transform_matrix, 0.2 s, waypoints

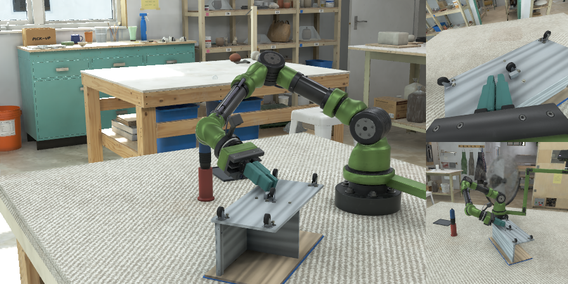R 373 89 145, -19 90 -39, 98 21 0, 6. Camera 1087 1149 540, -46 -85 -23, -88 48 -2
matrix: -0.082 0.978 -0.194 0.373 0.382 0.211 0.900 0.089 0.920 -0.001 -0.391 0.145; gripper: 0.006

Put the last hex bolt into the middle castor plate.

matrix: -0.087 0.977 -0.195 0.374 0.397 0.213 0.893 0.090 0.914 0.000 -0.407 0.155; gripper: 0.000
